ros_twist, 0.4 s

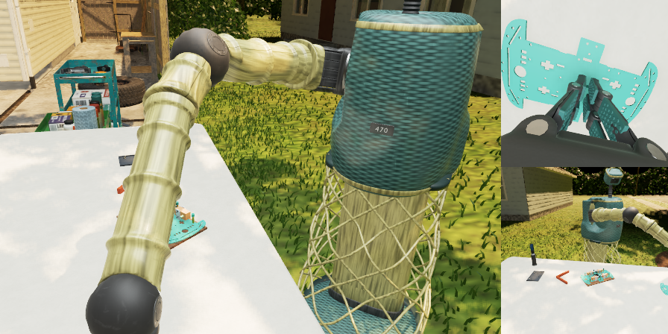R 964 -148 21, 0 1 -100, 74 67 0, 7. Base. Camera 1208 146 599, -81 -43 -40, -48 88 3

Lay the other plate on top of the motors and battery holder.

twist: {linear: {x: -0.001, y: 0.000, z: 0.036}, angular: {x: 0.00, y: 0.00, z: 0.00}}
gripper: {position: 0.000}
cmd_vel: {linear: {x: 0.000, y: 0.000}, angular: {z: 0.000}}
